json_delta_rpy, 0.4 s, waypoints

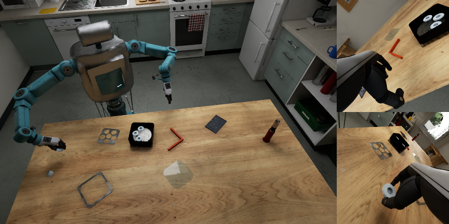R 437 -484 857, 1 3 -100, 42 91 3, 24, tips 15 20 124, 15 73 126, 6 44 69. L 479 290 897, 0 0 -100, -97 26 0, 38, tips 15 -11 114, 15 -83 115, 6 -44 74. Base. Camera 1358 -223 1902, -58 34 -75, 53 85 -3

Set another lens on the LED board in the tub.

{"right": {"position": {"x": 41.5, "y": 147.4, "z": 6.5}, "rotation": {"roll": 0.0, "pitch": 0.2, "yaw": -17.8}, "grip": 0.09, "thumb": {"thumb_x": 0.1, "thumb_y": 3.5, "thumb_z": -0.4}, "index": {"index_x": 0.3, "index_y": -3.8, "index_z": -0.4}, "middle": {"middle_x": 0.0, "middle_y": 0.0, "middle_z": -0.1}}, "left": {"position": {"x": -0.1, "y": 0.0, "z": 0.0}, "thumb": {"thumb_x": -0.6, "thumb_y": 0.2, "thumb_z": 0.3}, "index": {"index_x": 0.0, "index_y": 0.1, "index_z": 0.0}, "middle": {"middle_x": 0.0, "middle_y": 0.0, "middle_z": -0.1}}, "base": {"forward": -0.1, "left": -0.1, "turn_left": 0.0}}
